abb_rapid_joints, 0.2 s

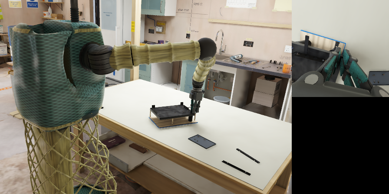R joints 103 42 46 90 102 55 -116, 796 -314 98, 0 0 -100, -40 -92 0, 10. Torso joints 743. Base. Camera -679 -1275 800, 67 66 -34, 71 -70 4
MoveAbsJ [103.1,41.6,45.8,89.9,102.3,55.3,-116.0], vmax, fine, tool0;
g_MoveTo 10.5;
Set_torso [742.9];
Set_base [0.0,0.0,0.0];

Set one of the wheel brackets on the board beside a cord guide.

MoveAbsJ [103.3,41.7,45.8,90.0,102.3,55.5,-116.0], vmax, fine, tool0;
g_MoveTo 15.0;
